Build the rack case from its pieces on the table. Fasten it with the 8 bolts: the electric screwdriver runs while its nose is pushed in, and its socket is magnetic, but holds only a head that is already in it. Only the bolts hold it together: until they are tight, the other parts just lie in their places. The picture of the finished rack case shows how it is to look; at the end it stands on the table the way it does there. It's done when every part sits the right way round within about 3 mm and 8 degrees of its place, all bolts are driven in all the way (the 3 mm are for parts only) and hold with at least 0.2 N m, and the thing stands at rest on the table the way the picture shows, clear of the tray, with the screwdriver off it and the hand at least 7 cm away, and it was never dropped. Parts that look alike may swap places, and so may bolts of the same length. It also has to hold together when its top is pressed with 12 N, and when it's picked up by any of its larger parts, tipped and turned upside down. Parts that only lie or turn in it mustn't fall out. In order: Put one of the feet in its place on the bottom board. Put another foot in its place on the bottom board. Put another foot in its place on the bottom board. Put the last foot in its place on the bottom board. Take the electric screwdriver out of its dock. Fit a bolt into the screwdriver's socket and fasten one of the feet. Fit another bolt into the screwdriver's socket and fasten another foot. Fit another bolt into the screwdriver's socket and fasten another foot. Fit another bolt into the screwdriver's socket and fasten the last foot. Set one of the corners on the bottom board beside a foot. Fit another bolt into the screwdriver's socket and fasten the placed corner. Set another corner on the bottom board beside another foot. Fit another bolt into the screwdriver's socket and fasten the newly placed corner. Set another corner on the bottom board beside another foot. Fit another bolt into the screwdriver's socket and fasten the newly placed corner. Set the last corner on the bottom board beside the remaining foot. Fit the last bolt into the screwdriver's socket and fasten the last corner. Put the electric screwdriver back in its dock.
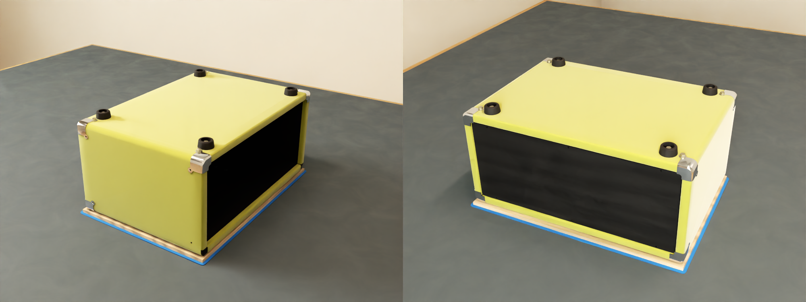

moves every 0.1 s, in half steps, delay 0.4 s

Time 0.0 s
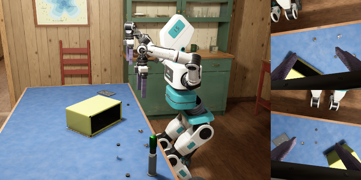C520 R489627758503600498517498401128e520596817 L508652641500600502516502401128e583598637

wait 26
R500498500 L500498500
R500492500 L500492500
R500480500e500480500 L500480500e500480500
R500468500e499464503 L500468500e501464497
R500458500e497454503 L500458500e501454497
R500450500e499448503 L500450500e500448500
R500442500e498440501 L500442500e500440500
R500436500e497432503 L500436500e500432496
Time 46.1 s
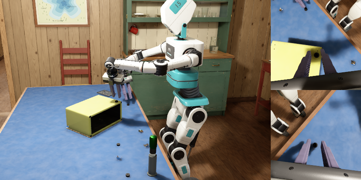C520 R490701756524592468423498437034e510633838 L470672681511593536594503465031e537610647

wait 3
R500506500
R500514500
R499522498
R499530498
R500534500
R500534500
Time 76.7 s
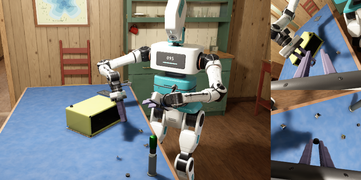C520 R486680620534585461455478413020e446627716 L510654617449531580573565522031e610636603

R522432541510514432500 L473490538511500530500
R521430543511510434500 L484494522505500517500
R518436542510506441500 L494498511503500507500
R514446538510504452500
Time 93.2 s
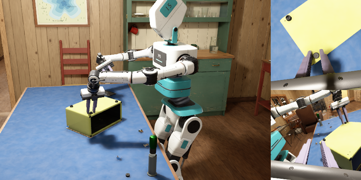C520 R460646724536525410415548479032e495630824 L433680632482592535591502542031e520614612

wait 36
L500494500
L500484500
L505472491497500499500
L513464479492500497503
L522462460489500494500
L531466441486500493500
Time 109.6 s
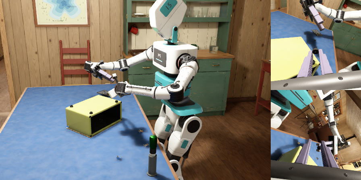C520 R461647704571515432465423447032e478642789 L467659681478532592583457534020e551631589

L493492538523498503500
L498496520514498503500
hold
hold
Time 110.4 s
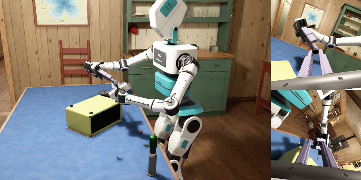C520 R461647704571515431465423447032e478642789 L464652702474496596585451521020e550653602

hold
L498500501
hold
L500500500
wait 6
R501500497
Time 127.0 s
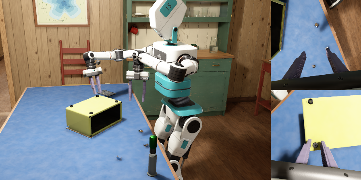C520 R436670705524592468423498437031e469619778 L503660624495598481599501483066e556601583

L517482408489490500500
L516484406489490500500
L518484405488490498500
L518486405487490499500
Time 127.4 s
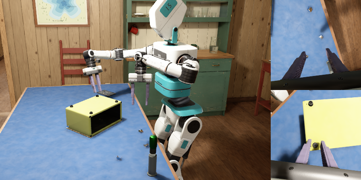C520 R436668704524592468423499437031e469618778 L507657602498597474599499490066e568601579

L516486406487490501500e536498498
L517488403487488501500
L517490403485488500500
L517496403485488500500
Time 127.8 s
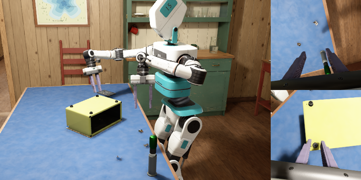C520 R436668704524592468423499437031e469618778 L511653581500594466600499497066e578602578

L516504406486488502500
L515510415486490502500
L515514428486492502500
L509516446489492500500
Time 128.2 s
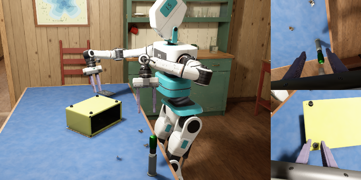C520 R436668704524592468423499437031e469618778 L515651559504590457600499506066e584603577

L506516465492494501500
L503510481
hold
hold
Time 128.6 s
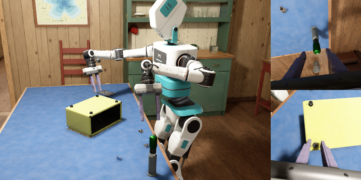C520 R436668704524592468423499437031e469618778 L518653543507586450599501514066e588605577

hold
hold
hold
hold
hold
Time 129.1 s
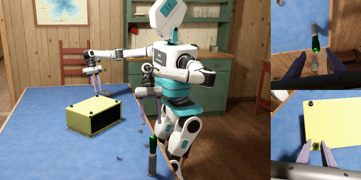C520 R436668704524592468423499437031e469618778 L519655540506585448599502515066e588605577

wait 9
L499502498
L500510496
L502520490
L505534482
L505546476
L505554472
L504556470
L504554470e502502499
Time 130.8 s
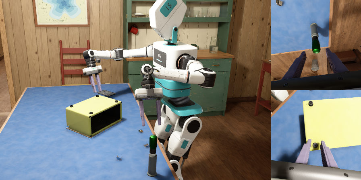C520 R436668704524592468423499437031e469618778 L519658539506585448599502515066e589606577

L505548472
L503540477
L503532481
L501522487
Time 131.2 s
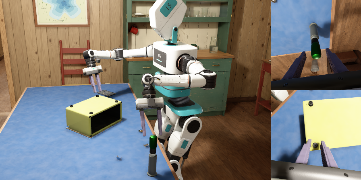C520 R436668704524592468423499437031e469618778 L520670532507585448599501515066e590607577

L500512491
hold
L500500500
L500500500500500500460
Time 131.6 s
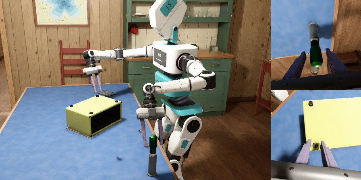C520 R436668704524592468423499437031e469618778 L521678527507585448599501515066e589608577

L500500500500500500460
L500500500500500500460
L500500500500500500460
L500500500500500500462
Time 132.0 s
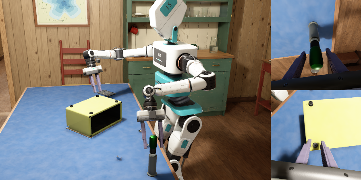C520 R436668704524592468423499437031e469618778 L521679527507585448599501515066e589609577

hold
hold
hold
hold
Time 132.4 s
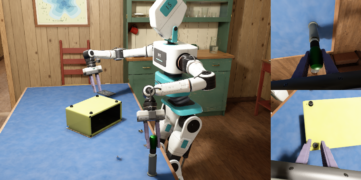C520 R436668704524592468423499437031e469618778 L521679527507585448599501515037e589609577

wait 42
R500496500 L500498500
R500490500 L500492500
R500484500 L500482500
R500478500 L500468500
R500476500 L501452502
R500480500 L500438500
R500488500 L500430500
L500426500
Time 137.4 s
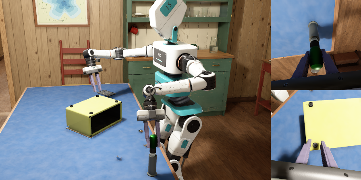C520 R436665704524592468423499437031e469616778 L521676527506585448599501515037e590608577

L500422500
R501500502 L500418500
L498422501
L498430501e487480501
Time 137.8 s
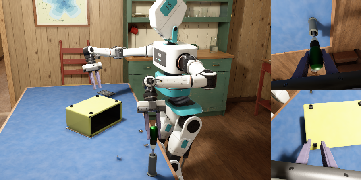C520 R436661704524592468423499437031e468615777 L521663527506585448599501515037e590606578

R500500500 L500444500
L501460502
L501478502
L500490500
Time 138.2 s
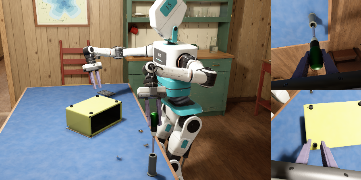C520 R436661704524592468423499437031e468615777 L521646527506586449599501515037e588603577

hold
hold
hold
hold
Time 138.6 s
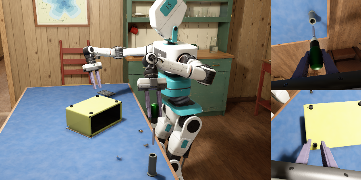C520 R436661704524592468423499437031e468615777 L521639527507585448599501515037e587601577

R499500503 L496498502 B500500495
R498500516500502500500 L479498507500502500500 B500500482
R497500538498508501500 L451498517500508500500 B500500465
R497502558497512499500 L426496530498512501500 B500500450
R500502565499512498500 L421494539497512499500 B500500439
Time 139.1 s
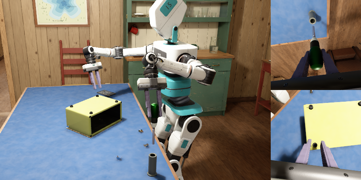C520 R436661705524592468422499437031e469615778 L520639527506585448599501514037e586601577

R505500552500510500500 L434496535497510499500 B500500435
R506498534500508500500 L460498524500508500500e474490509 B500500437
R505498511 L490498507 B500500443
R499498487502498499500 L515498489501498502500 B500500454
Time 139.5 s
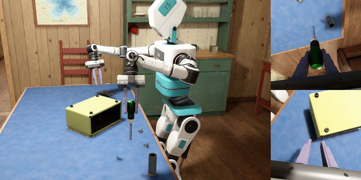C520 R437662736517591463411498455031e482616803 L480639544495585448600501493037e556600579

R490500467502492499500 L537500471501492502500 B500500469
R485500450500488500500 L555500452501490502500 B500500487
R483500440500486500500 L568498445500488500500
R485500445500488500500 L562498451500488500500
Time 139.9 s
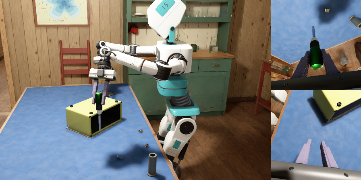C520 R444661763509591460403498474031e501617821 L448639566485585450596501473037e530599586

R490500467 L538498473
R495500489500498500500 L516498491
R499500498 L504496500500498500500
L502498499
